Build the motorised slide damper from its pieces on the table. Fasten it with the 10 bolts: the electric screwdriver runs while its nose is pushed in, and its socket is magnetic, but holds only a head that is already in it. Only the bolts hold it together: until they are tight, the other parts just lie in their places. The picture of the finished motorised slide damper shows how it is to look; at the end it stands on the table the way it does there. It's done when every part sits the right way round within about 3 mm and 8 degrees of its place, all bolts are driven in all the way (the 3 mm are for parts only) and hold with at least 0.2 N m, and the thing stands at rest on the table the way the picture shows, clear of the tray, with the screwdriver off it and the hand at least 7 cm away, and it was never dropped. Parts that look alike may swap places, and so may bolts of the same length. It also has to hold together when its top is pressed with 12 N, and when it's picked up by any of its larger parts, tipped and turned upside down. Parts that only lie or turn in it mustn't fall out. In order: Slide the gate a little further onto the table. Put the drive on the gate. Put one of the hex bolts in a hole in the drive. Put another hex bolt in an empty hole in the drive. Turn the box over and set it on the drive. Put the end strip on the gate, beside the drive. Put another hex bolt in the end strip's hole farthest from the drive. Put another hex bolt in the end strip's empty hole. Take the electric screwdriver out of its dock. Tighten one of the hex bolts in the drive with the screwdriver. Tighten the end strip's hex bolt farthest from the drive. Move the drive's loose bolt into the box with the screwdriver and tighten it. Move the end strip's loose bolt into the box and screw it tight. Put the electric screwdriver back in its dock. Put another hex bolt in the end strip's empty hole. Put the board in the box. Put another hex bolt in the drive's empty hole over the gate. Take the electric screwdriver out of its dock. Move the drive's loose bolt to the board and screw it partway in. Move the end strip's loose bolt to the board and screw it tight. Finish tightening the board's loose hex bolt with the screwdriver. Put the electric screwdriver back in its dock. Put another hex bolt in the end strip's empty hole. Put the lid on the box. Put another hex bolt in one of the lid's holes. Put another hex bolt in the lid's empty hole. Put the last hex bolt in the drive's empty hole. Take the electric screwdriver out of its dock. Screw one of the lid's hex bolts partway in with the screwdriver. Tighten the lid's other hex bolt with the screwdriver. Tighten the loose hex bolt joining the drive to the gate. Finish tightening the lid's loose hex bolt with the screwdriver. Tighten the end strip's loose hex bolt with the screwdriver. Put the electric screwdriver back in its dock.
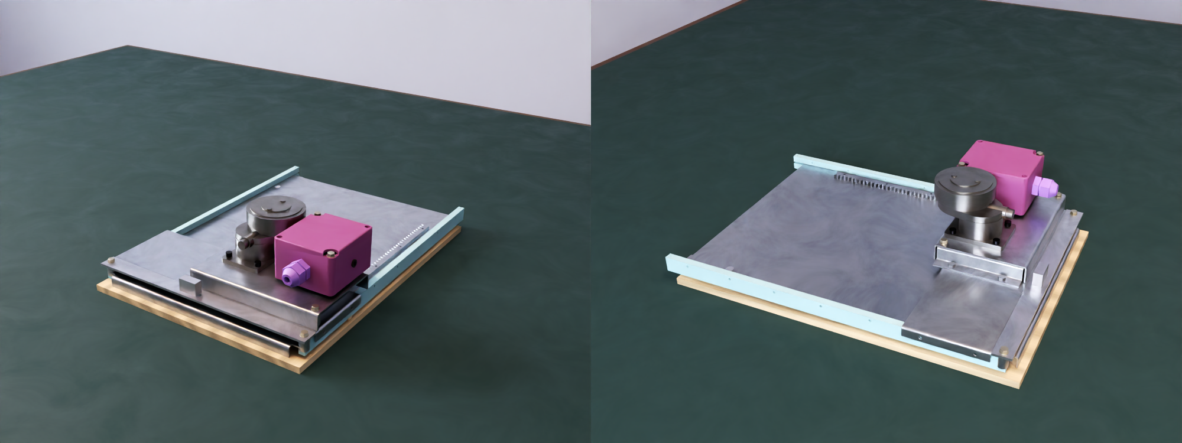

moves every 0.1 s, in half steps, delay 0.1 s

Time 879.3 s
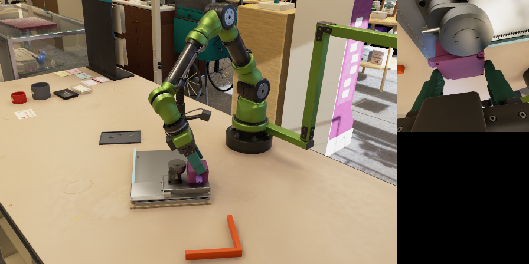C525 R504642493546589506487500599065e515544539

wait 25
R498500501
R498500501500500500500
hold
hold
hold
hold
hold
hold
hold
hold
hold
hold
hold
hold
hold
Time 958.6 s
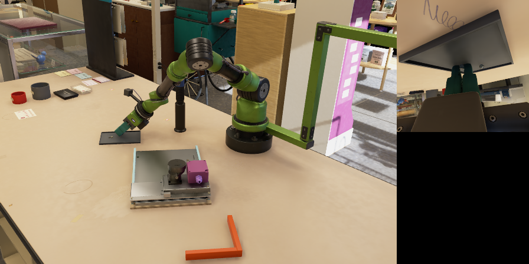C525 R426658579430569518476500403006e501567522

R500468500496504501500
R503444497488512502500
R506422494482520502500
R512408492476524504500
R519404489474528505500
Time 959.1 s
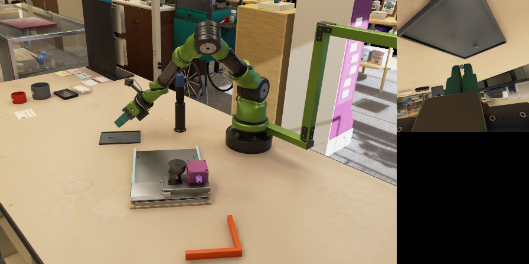C525 R427647578431570518468492406006e509554529

R529406486472530504500
R535412484472530504500
R541418479472530505500
R548428475472530504500
R551436471472530504500e575488649
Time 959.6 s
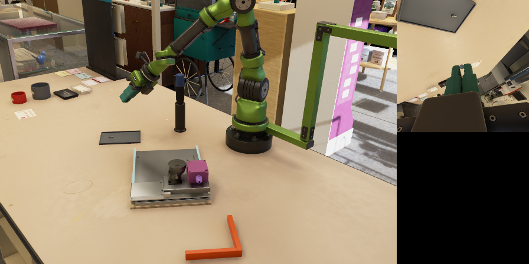C525 R435621574432571518445467424006e535532557

R551436470472532504500
R556432468470536506500
R565436461468538507500
R569442455466540506500
R571452448466542506500
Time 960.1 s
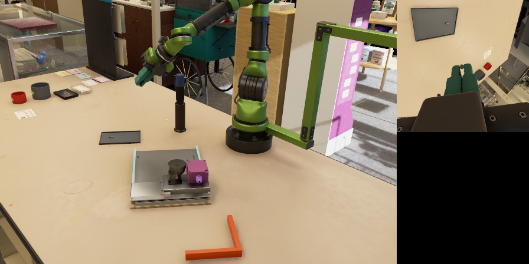C525 R451603566435573518427446457006e552533591

R572460439466542506500e518510521
R574468434466542506500
R573472430464542506500
R570478429464544506500
R570486427464546506500
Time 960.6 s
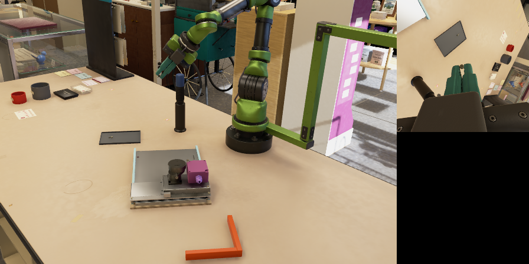C525 R471592550437576519424435508006e558536597

R571496424464546506500
R567504419464546506500
R561510415466546506500
R556518411466546506500
R551524410464544506500
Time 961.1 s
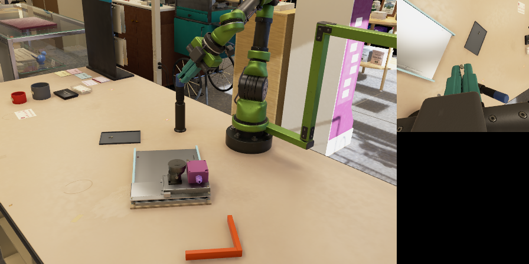C525 R490590530441578520444442559006e556533588

R547534410466544506500
R545542410468546505500
R539552412468546507500
R534558416468544507500
R529566424470542506500
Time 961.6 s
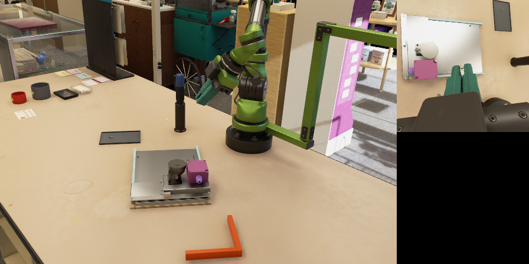C525 R503599506444580521482464591006e548530567

R523576433470540506500
R520584442472538505500
R516590450474538505500
R511596464477536506500e491526427
R507598477480530505500
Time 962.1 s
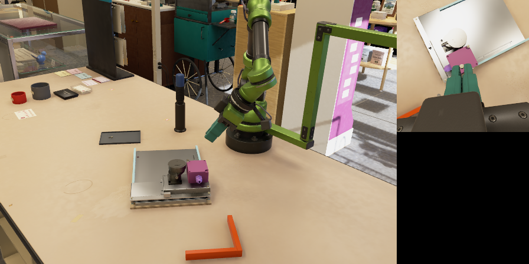C525 R509620489447582521521489597006e542534545

R502580489486520503500
R499556498492512501500
R500536500496506499500
R499522498
hold
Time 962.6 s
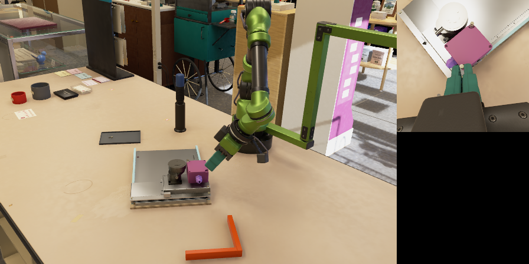C525 R510638486448583521538501592006e541539533

R500502500
hold
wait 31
R500502500
R500508500
R502508499
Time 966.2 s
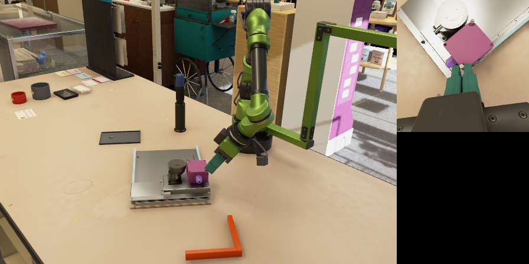C525 R510640486449583521538501592006e541540532

hold
R500500500
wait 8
R503500501
hold
hold
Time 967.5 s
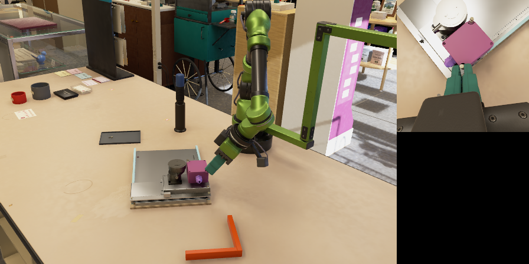C525 R510641486448583521538501592006e541540531

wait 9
R500502500
R500506500
hold
R500502500
R500502500
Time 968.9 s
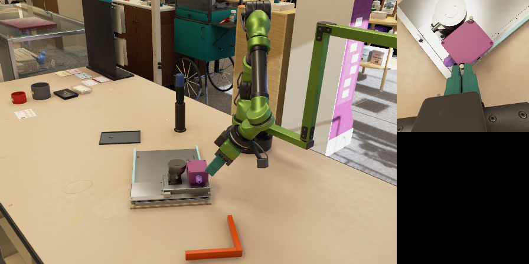C525 R510642486448583521538501592006e541540531

hold
R500502500
R500504500
R501504502
R501504502
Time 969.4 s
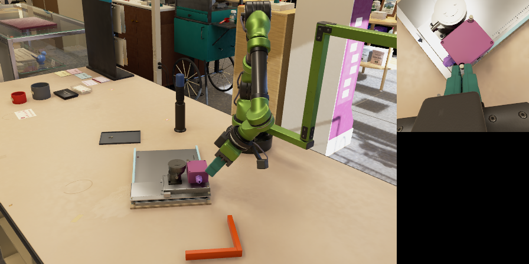C525 R510642486448583521538501592006e541541530

R500504500
R500504500
hold
hold
hold
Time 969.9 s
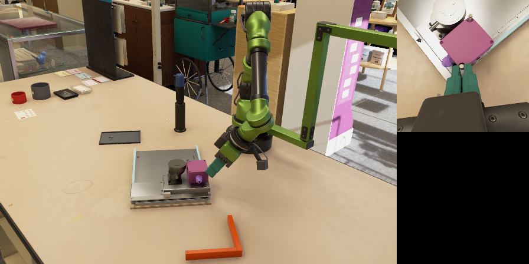C525 R510643486448583521539501592006e541541530

hold
hold
hold
hold
hold
hold
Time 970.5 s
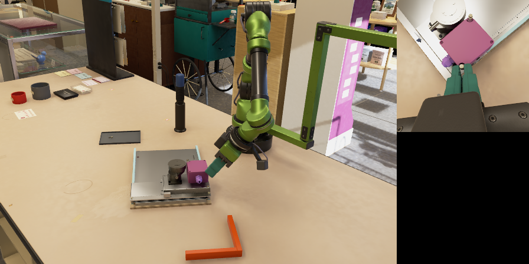C525 R510643486448583521538501592006e541541530

R500502500500500500515
R500502500500500500504
hold
hold
hold
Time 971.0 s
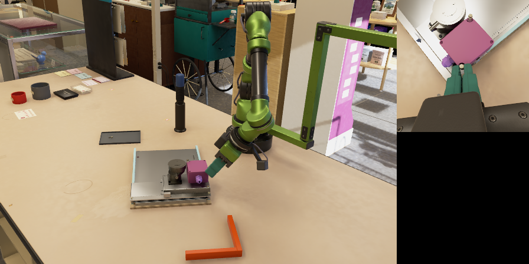C525 R510643486448583521539501592010e541541530

R500500500
hold
hold
hold
hold
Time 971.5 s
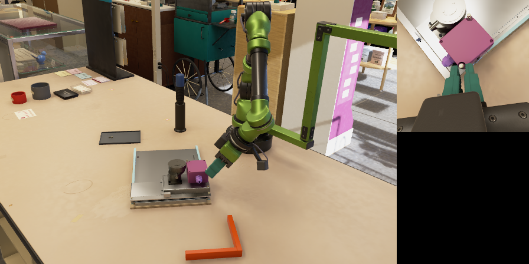C525 R511643486448583521538501592010e541541530

hold
hold
hold
hold
hold
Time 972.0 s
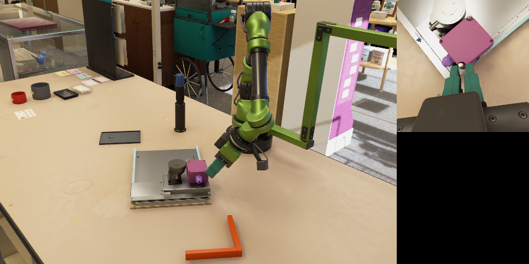C525 R511643486448583521538501592010e541541530

hold
hold
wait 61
R500494500
R500482500
R500464500498502501500
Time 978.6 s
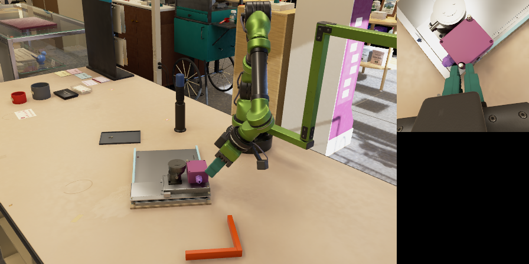C525 R511642486448583521538501592010e541541530

R498440501492510503500
R493420505487516506540
R487406511482520508500
R481400517480524509500
R473400524478528510500
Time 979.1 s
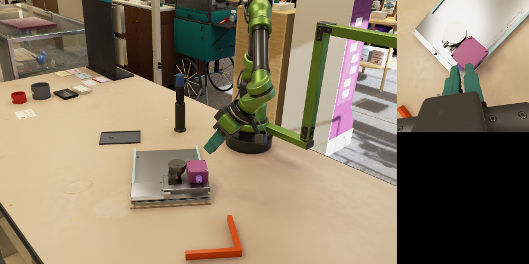C525 R509622488447583518550513586010e543535542

R464406531478530510500
R458416538476530510500
R452424544474532511500
R447430548474532511500
R443436554472532512500
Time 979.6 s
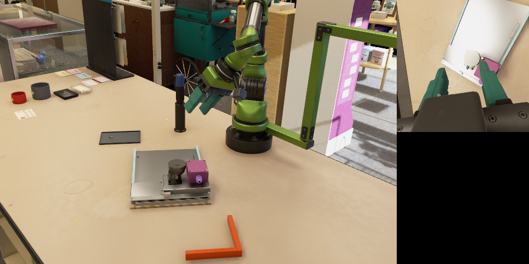C525 R497598498444582514569537562050e546530561

R438446560470534511500
R436456565470534511500
R433464568470534511500
R431472571469536509500
R433480570467536509500
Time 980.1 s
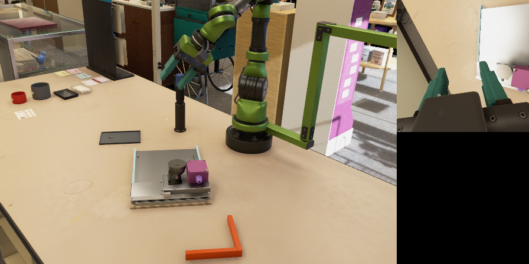C525 R479585515441580509579556523050e550530577

R431488571467534509500
R428496572467534509500
R428504572467534507500
R430512573467534507500
R430520571467534507500
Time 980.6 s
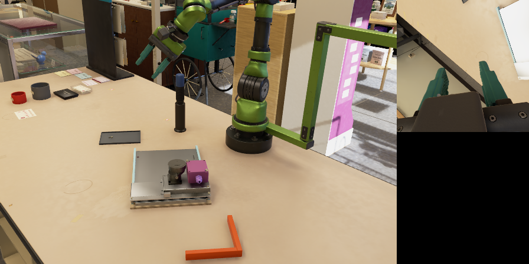C525 R459584534437578504575562477050e554531583

R431530571466534506500
R433538568466532506500
R433546564466530506500
R438552558468530505500
R445552549472526504500
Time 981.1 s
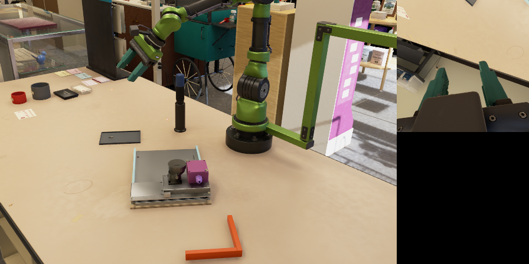C525 R440594553434575498559550437050e550530578

R453552542475522502500
R461548535478520503500
R470546530482516502500
R475546526484514501500
R476548523484514503500
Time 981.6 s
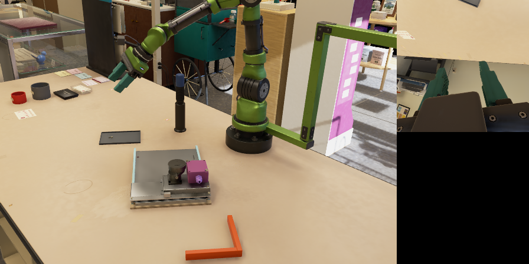C525 R429607563432573495544535417050e539530566

R478552521484516501500
R481556517482516502500
R482556515482514502500
R484556516484514501500
R488554513484512501500e453516504
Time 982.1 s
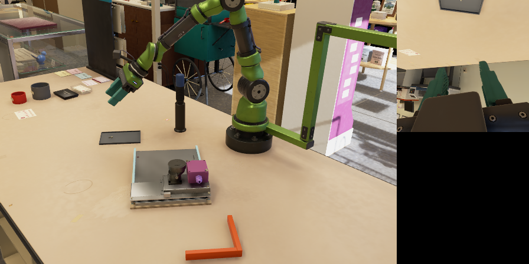C525 R423622568430572493531521407050e526533564

R489554512485512501500
R489560510484514501500
R489578512479516501500
R491582510481516500500
R494564506488512502500
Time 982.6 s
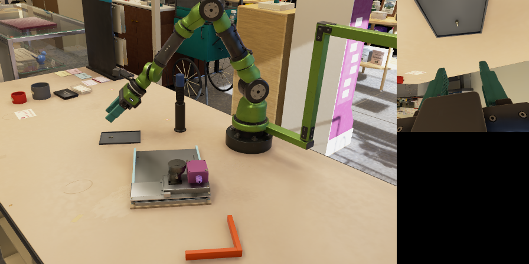C525 R420641571429570490518505402050e510540561

R497538503492506503500
R501516502
hold
hold
hold
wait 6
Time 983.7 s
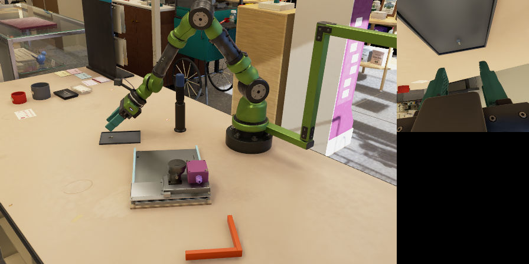C525 R419648572428569490514500401050e502546558

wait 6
R500500500500500500463
R500508500
R500518500
R502524499
R503526501
R501528502
R500526500
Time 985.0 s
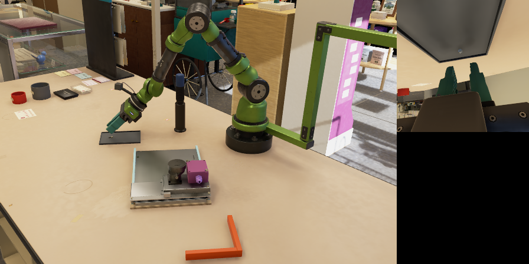C525 R420653572428569490514500401016e499549556

R499520498
R499514498
R499510498
R502508499
R502506499
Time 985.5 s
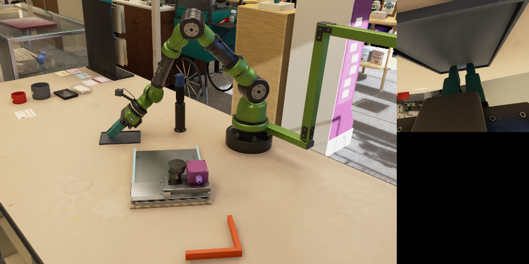C525 R419658572428569490514500401013e495552555

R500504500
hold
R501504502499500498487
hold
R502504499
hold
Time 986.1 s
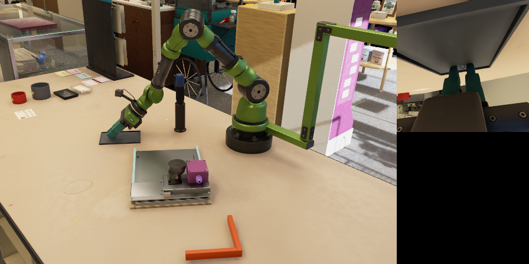C525 R419658572428569490514500401007e495553555

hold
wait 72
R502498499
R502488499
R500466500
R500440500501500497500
